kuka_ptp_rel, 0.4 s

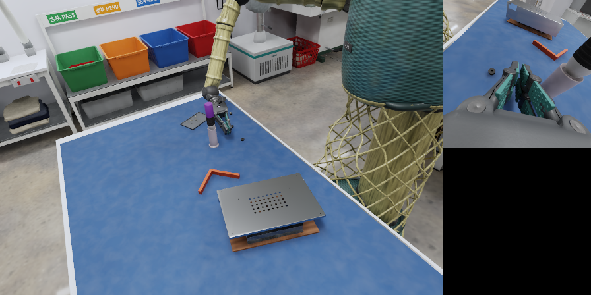R joints 98 26 23 88 33 -54 31, 679 -85 60, -26 87 -43, 96 28 -1, 6. Torso joints 753. Base. Camera 724 1043 831, -1 -79 -61, -99 8 -9

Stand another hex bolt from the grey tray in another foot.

PTP_REL {A1 0.58, A2 1.66, A3 0.79, A4 7.25, A5 0.78, A6 5.95, A7 -3.56}
GRIP(0.0)
